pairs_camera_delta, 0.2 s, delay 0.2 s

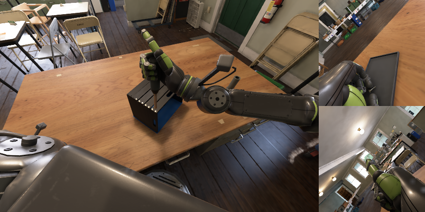R -72 -102 292, -98 6 -19, -14 -88 45, 0, tips 64 95 80, 22 34 63, 6 32 58, -12 29 54, -28 42 70. L -608 247 571, -17 59 79, 99 8 15, 5, tips 18 -33 106, 18 -62 108, 7 -44 74, -10 -40 66, -21 -39 60. Base. Camera 607, 0 -59 -80

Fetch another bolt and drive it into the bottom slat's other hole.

R: position x=+9 y=+12 z=-9 rotation rx=+0.1 ry=+0.2 rz=-0.2 thumb thumb_x=+0 thumb_y=+0 thumb_z=+0 index index_x=+0 index_y=+2 index_z=-1 middle middle_x=+0 middle_y=+4 middle_z=-2 ring ring_x=+0 ring_y=+3 ring_z=-4 little little_x=+0 little_y=+0 little_z=-2 | L: position x=-1 y=+1 z=+1 rotation rx=-0.1 ry=+0.0 rz=+0.0 grip=-5 thumb thumb_x=+0 thumb_y=-4 thumb_z=+1 index index_x=+0 index_y=+5 index_z=+0 middle middle_x=+0 middle_y=+0 middle_z=-1 little little_x=+0 little_y=+0 little_z=-1 | base forward=+0 left=+0 turn_left=+0.0
